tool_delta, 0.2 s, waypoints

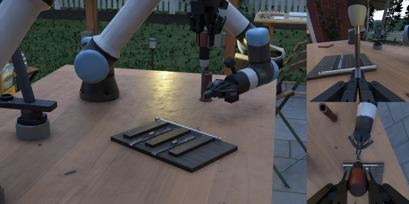R 159 284 1484, -1 100 0, 72 0 -69, 31. L 177 465 1499, -81 13 -58, -58 0 81, 0. Camera 1324, 0 31 95, 100 0 0

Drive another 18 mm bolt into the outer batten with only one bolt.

R500500498500500500479 L501500500500500500500
